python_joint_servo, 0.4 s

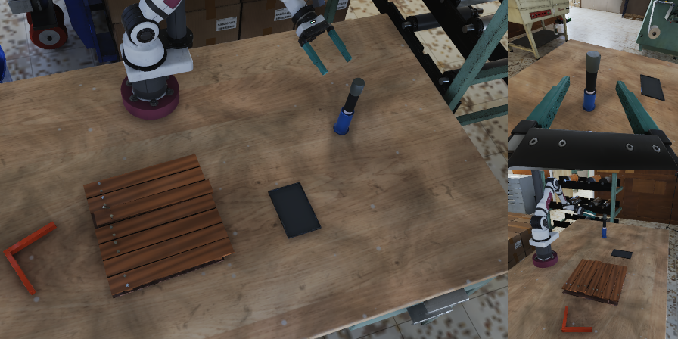R joints -96 44 99 -111 80 -62, 178 492 202, 90 29 -32, 31 -95 0, 79. Camera 1003 -117 1210, -47 24 -85, 32 94 8
arm.servo_j([-1.669, 0.771, 1.720, -1.941, 1.403, -1.088])
arm.gripper.move(0.079)

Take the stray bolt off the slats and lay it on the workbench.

arm.servo_j([-1.611, 0.699, 1.807, -1.889, 1.384, -1.071])
arm.gripper.move(0.076)
